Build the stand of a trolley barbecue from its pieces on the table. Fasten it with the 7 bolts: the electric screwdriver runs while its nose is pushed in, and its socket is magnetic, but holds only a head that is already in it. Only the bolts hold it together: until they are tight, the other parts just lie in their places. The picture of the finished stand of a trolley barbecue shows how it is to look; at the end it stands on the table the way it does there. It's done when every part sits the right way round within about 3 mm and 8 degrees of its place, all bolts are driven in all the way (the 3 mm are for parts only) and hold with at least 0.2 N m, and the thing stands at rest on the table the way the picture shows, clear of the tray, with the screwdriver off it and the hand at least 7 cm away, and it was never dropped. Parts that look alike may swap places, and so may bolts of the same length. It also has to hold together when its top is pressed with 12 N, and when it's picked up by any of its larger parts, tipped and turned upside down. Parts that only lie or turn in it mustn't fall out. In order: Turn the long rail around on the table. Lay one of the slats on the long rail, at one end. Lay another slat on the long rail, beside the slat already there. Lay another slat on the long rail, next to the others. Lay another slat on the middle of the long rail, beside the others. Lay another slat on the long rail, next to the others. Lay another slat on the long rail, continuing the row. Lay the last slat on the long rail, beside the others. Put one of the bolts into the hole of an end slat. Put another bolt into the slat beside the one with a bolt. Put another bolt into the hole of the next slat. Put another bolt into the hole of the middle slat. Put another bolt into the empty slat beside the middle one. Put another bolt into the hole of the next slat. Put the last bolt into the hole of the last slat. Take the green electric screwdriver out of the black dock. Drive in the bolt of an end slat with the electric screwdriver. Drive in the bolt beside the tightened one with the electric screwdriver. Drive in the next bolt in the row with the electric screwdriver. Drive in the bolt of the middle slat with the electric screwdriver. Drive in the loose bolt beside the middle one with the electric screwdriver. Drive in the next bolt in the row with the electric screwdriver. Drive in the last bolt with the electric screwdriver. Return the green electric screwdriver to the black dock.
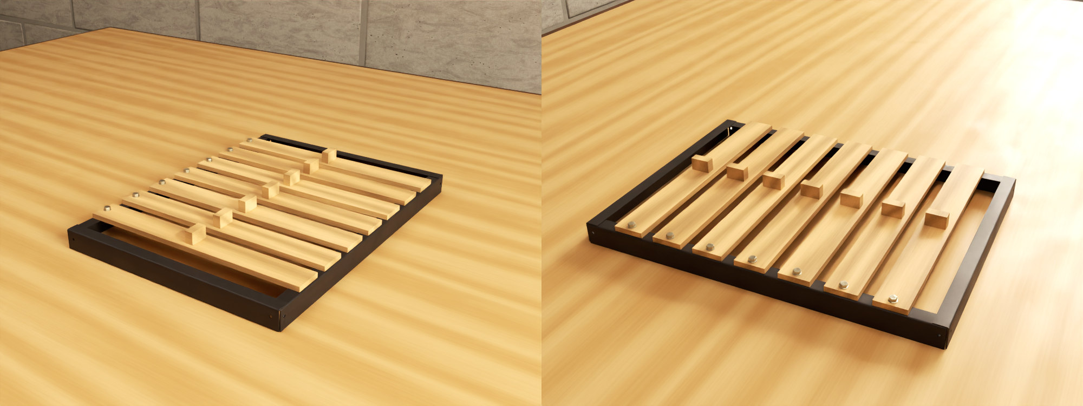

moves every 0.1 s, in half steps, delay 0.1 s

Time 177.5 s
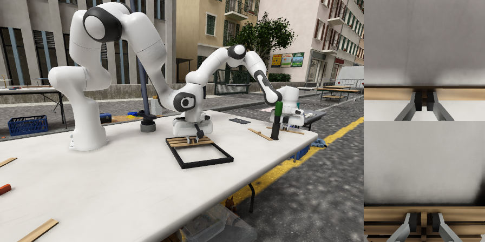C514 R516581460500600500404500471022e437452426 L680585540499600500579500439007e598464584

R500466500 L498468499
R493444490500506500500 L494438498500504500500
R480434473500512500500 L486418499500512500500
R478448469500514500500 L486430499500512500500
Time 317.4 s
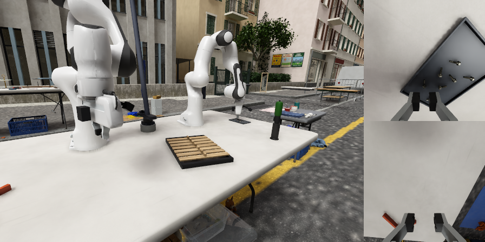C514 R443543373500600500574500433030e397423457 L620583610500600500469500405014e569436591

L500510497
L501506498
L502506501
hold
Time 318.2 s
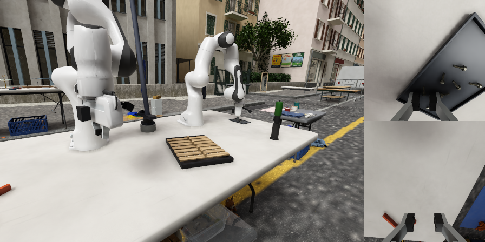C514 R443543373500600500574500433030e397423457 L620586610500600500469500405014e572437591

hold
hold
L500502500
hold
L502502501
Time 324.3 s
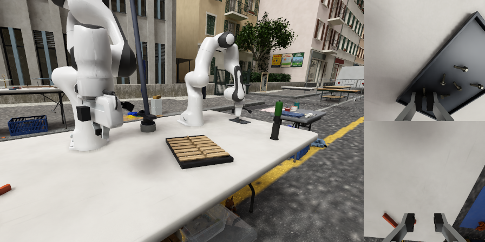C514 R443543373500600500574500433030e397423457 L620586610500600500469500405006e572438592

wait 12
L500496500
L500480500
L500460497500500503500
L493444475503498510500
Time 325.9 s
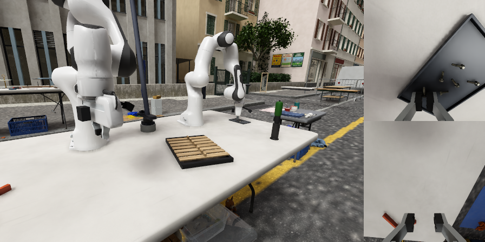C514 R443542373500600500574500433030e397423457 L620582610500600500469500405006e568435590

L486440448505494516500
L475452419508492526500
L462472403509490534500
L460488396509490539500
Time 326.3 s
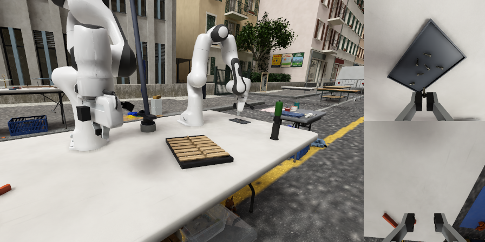C514 R443542373500600499574500433030e397423457 L615573595483598505475500403006e558428579

L460492396509490539500
L457490394507490538500
L452486393507490535500
L453486396503490532500
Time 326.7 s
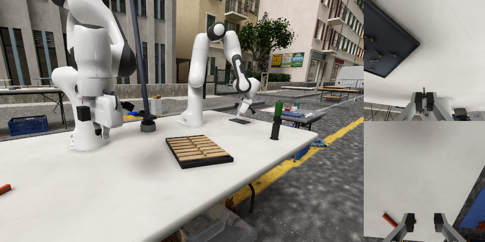C514 R443543373500600499574500433030e397423457 L605570573459591508482501402006e557428573

L455490400503490530500
L454492401503490527500
L450494399502490524500e513506480
L448496399500490520500
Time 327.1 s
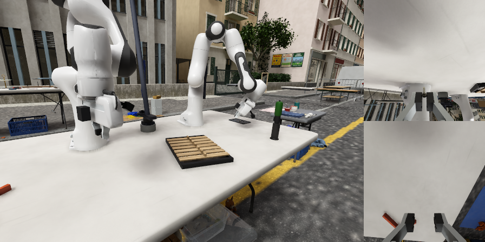C514 R443543373500600500574500433030e397423457 L595568552442581507489501401006e559429567

L445498400499490519500
L442498403499490514500
L440500403499490512500
L435498402498488509500
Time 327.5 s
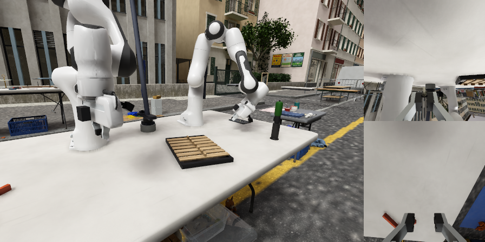C514 R443543373500600500574500433030e397423457 L583568532434575503496501400006e559429562

L436498401498488509500
L440496399498490509500
L445494400497490510500
L448494399497488510500
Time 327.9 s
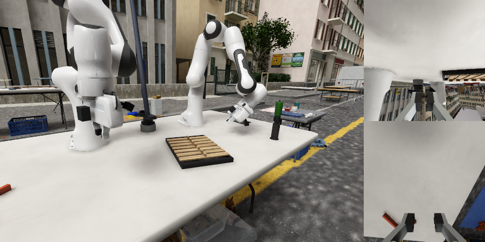C514 R443543373500600500574500433030e397423457 L571567512430571498503501400006e558430556

L450494399497488510500
L454496397498488513500
L460496396498488513500e530524473
L465500392497488515500
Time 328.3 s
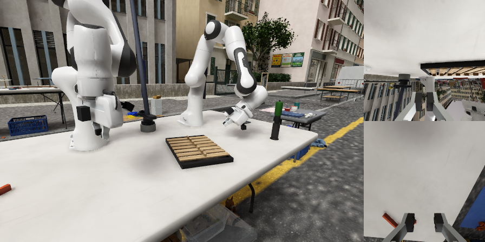C514 R443543373500600499574500433030e397423457 L561566491424565492511501401006e561434550

L472500390495490516500
L480502389494488518500
L488502389494488518500
L493504388496488519500
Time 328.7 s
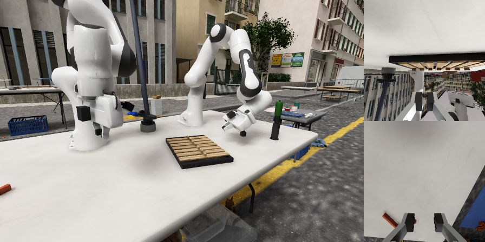C514 R443542373500600499574500433030e397423457 L557566468418555485518500402006e570442542

L497504386496488519500
L499504387495488521500
L498504389493488520500
L490510398493490520500
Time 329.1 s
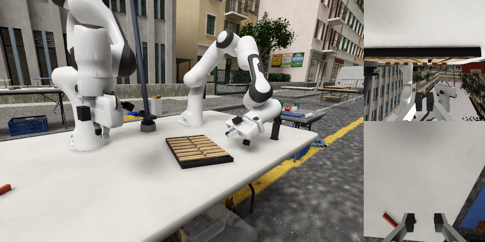C514 R443542373500600499574500433030e397423457 L556566445412543478525501403006e578455533

L484516411493490520500
L478526442495492516500
L478526469496494512500
L487518488
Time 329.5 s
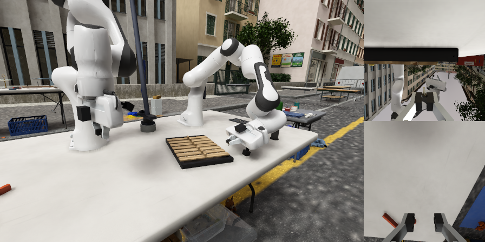C514 R443542373500600499574500433030e397423457 L552571432409532474528501404006e582467527

hold
L501500498
hold
hold
L500500500
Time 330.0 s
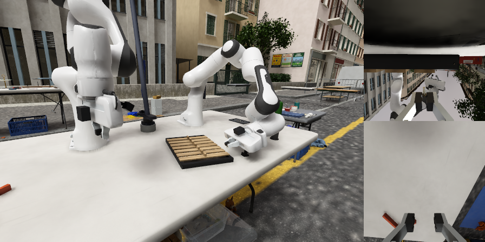C514 R443543373500600500574500433030e397423457 L551571432409531472529501404006e583468526

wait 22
L501510498
L500522497
L500528500
L502526501
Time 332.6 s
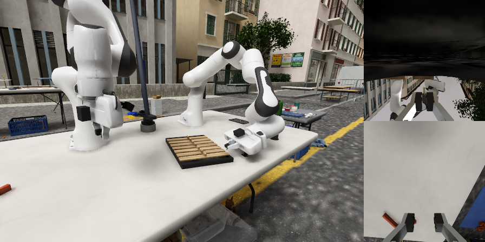C514 R443543373500600500574500433030e397423457 L551575431409531473529501404006e583471525

L503516502
L502506501
hold
hold
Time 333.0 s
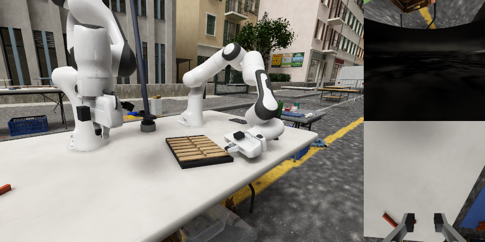C514 R443543373500600500574500433030e397423457 L552577432409531472529501404006e584472525

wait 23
L500502500498500503500
L500504500496500505500
L500506500
L500504497
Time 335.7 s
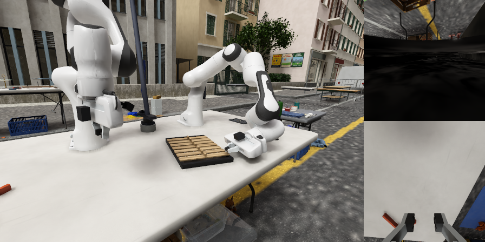C514 R443543373500600500574500433030e397423457 L552578432409529472529500404006e585473525

hold
L498502499
hold
hold
L500500500
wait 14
L500502500
L500504500
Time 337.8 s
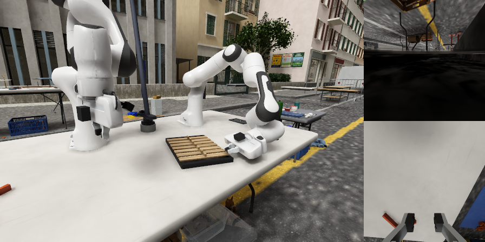C514 R443543373500600500574500433030e397423457 L552578432409529472529500404006e585474525

hold
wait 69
L498500499500500500508
hold
hold
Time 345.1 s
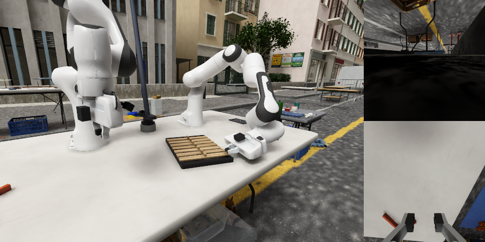C514 R443543373500600500574500433030e397423457 L552579431409529472529500404012e585474524

hold
hold
L502484501
L502464501
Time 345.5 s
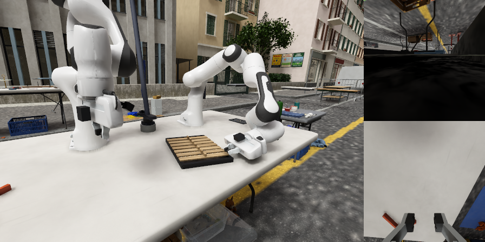C514 R443543373500600500574500433030e397423457 L551578432408529472529500404014e585474525

L507444515501498496500
L509438539503496492503
L519450569505492486500
L527476592506490482500e478418561
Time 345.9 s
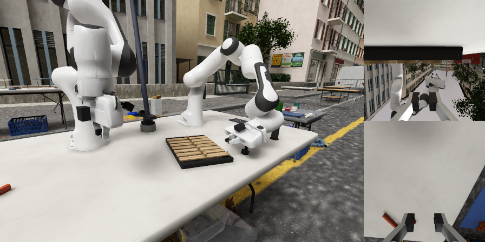C514 R443543373500600500574500433030e397423457 L554566439411535469533500406017e581459532

L530494607507488480495
L530496611508488479500
L528498610510488480500
L534502609511488481500
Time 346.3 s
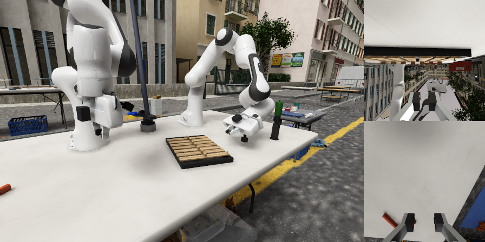C514 R443543373500600500574500433030e397423457 L560565461421549463542499409012e573443544

L539502608511490481500
L544498605510490483500
L550496601509490484500
L552498601510488487500
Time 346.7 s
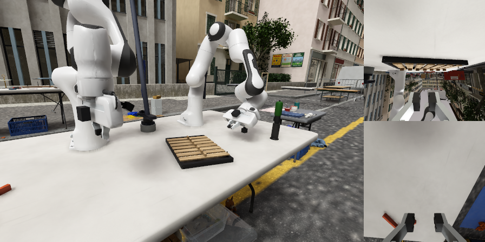C514 R443543373500600500574500433030e397423457 L569565483431561460550499413012e564434553

L556500599508488489500
L560504597507488490500
L566504593507490490500
L570504591508488493500
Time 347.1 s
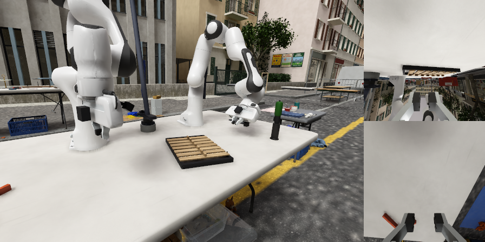C514 R443543373500600500574500433030e397423457 L582565503440567457558499418012e559430560

L571502589508488493500
L573502586508488493500
L571500585506488492500
L568500590509488492500
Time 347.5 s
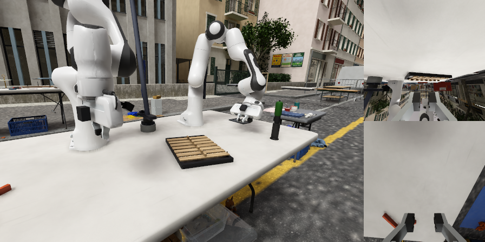C514 R443543373500600500574500433030e397423457 L597566521448572455565499424012e560430566

L564498592511488488500
L563498594513488485500
L556500599517488483500
L552502605521488481500
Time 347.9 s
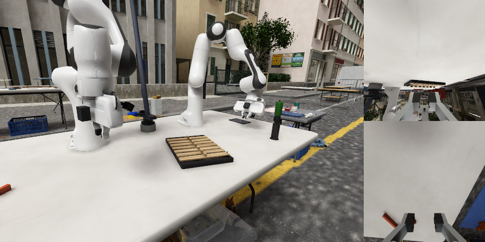C514 R443543373500600500574500433030e397423457 L609565541459580457572499430012e559429570

L545504608525488479500
L539506608528486476500
L535508608531488475500
L530510611533488475500
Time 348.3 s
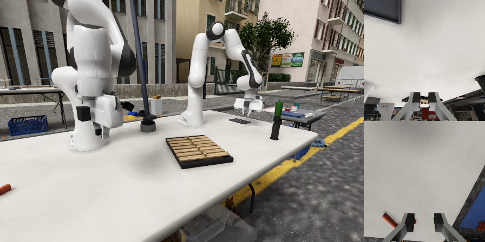C514 R443543373500600500574500433030e397423457 L618566564476592470578500437012e556427574

L528512610535488473500
L527512612536488475500
L525528598532490477500
L519550579526490482500e555524520
